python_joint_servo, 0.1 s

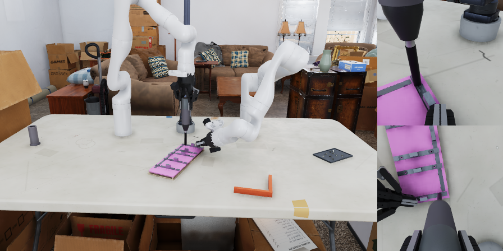R joints 46 18 -21 104 7 59 -103, 238 15 215, -1 -1 -100, -54 -84 1, 38. L joints -10 67 -32 106 -20 56 145, 274 82 40, -69 -54 -47, -61 79 0, 0. Camera 1581 91 585, -94 -4 -33, -5 100 0
right.servo_j([0.806, 0.322, -0.369, 1.818, 0.129, 1.030, -1.799])
right.gripper.move(0.038)
left.servo_j([-0.182, 1.169, -0.551, 1.850, -0.342, 0.976, 2.530])
left.gripper.move(0.000)

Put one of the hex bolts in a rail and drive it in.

right.servo_j([0.804, 0.322, -0.369, 1.828, 0.128, 1.015, -1.797])
right.gripper.move(0.028)
left.servo_j([-0.178, 1.172, -0.545, 1.851, -0.339, 0.960, 2.530])
